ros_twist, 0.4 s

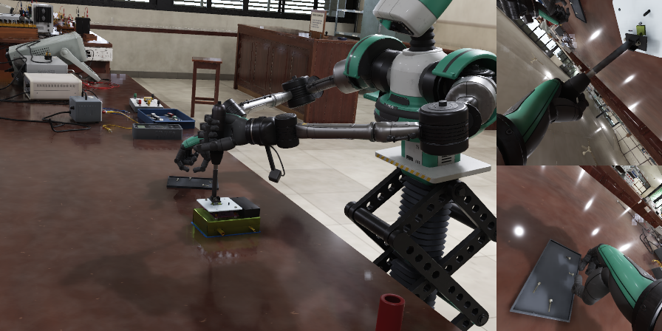R 578 -323 21, 5 3 -100, 90 -43 3, 2, tips 18 35 107, 18 59 108, 6 44 74, -10 41 66, -21 39 60. L 700 63 214, 99 -8 -10, 10 98 14, 0, tips 35 -64 103, 20 -40 66, 5 -38 66, -10 -34 61, -22 -33 59. Base. Camera 1106 1400 540, -37 -89 -26, -93 36 8

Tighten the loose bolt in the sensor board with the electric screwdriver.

right_twist: {linear: {x: 0.000, y: 0.000, z: 0.000}, angular: {x: 0.00, y: 0.00, z: 0.00}}
right_gripper: {position: 0.002}
right_thumb: {thumb_x: 0.000, thumb_y: 0.000, thumb_z: 0.000}
right_index: {index_x: 0.000, index_y: 0.000, index_z: 0.000}
right_middle: {middle_x: 0.000, middle_y: 0.000, middle_z: 0.000}
right_ring: {ring_x: 0.000, ring_y: 0.000, ring_z: 0.000}
right_little: {little_x: 0.000, little_y: 0.000, little_z: 0.000}
left_twist: {linear: {x: 0.000, y: 0.004, z: 0.001}, angular: {x: 0.00, y: 0.00, z: 0.00}}
left_gripper: {position: 0.000}
left_thumb: {thumb_x: 0.000, thumb_y: 0.000, thumb_z: 0.000}
left_index: {index_x: 0.000, index_y: 0.000, index_z: 0.000}
left_middle: {middle_x: 0.000, middle_y: 0.000, middle_z: 0.000}
left_ring: {ring_x: 0.000, ring_y: 0.000, ring_z: 0.000}
left_little: {little_x: 0.000, little_y: 0.000, little_z: 0.000}
cmd_vel: {linear: {x: 0.000, y: 0.000}, angular: {z: 0.000}}
